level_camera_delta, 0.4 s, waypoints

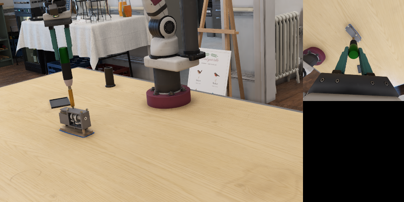R -305 246 1347, 2 100 0, -100 2 -4, 30. Camera 505, -3 30 95, 100 9 0

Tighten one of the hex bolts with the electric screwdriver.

R500504500500500500470
